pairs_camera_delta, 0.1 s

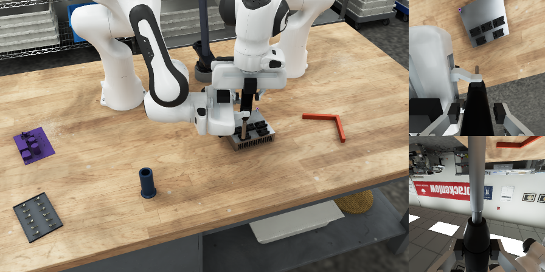R 116 -82 1096, 100 0 0, 0 -68 73, 33. L 120 -113 1068, 0 73 68, 100 0 0, 47. Camera 917, 0 -74 -68

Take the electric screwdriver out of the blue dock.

R: position x=+0 y=+0 z=+0 grip=-33 | L: position x=+0 y=+1 z=+1 rotation rx=-0.1 ry=+0.0 rz=-0.1
